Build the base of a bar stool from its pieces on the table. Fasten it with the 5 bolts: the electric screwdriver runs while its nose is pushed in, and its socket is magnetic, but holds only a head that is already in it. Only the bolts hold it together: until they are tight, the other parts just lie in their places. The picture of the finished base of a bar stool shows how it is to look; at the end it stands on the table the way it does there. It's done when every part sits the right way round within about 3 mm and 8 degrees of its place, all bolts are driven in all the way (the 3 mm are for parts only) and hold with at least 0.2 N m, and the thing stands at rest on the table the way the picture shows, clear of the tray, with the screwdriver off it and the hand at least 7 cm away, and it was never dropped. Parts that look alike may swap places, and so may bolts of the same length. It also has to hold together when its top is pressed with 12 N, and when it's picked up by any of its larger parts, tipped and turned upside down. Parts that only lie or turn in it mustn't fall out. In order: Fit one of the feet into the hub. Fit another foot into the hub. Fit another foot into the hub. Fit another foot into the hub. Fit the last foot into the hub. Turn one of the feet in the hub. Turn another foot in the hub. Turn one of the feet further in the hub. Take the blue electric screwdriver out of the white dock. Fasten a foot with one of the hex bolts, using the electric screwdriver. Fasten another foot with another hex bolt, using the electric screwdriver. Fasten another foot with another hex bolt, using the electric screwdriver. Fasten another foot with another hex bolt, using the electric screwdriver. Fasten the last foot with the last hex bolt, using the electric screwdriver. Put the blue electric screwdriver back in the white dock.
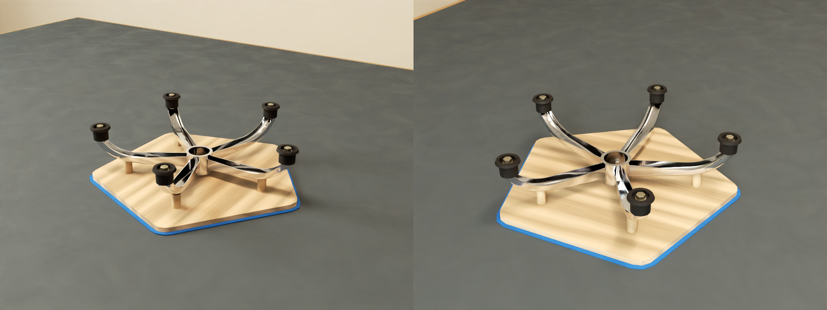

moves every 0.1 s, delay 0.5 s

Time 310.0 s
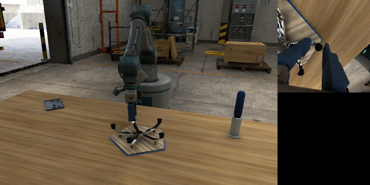C520 R497613485505598520505479598038e506501554

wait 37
R500498501
R500495500
R499491500500500500504
R499486501
R499483500499501500500
R496484495499502500500
R490487489498504500500
R483493479497507500500
R478497472496509500500
R475501467496510500500
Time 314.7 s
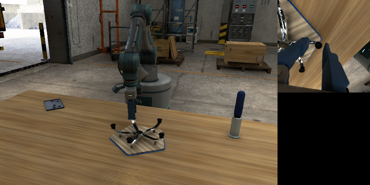C520 R496608485505598520505480598041e506500555

R475501466495510501500
R477501469496510501500
R483499475496508501500
R489500484497505500500
R494499492498503500500
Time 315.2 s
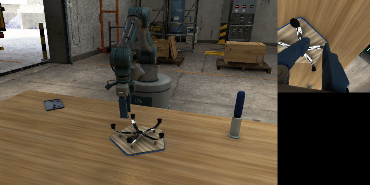C520 R489605475507599515516484597042e502504552

R497499497
hold
hold
hold
hold
